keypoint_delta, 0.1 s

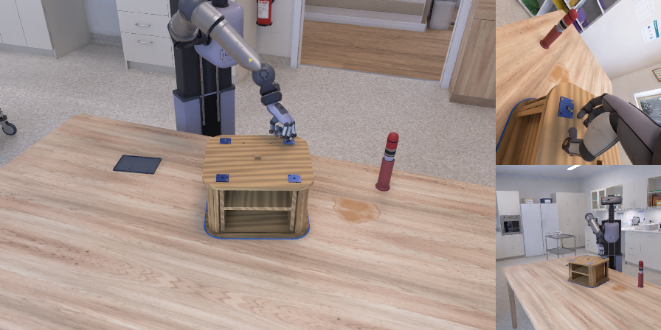R 106 713 1200, -16 98 -9, 77 7 -63, 11, tips 15 23 90, 14 56 92, 5 37 62, -9 33 55. Base. Camera 912, 0 56 83, 100 -1 0

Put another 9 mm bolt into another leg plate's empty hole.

R501503500503500495497500502t500500501i500500500m500500500r500500500 B500500500
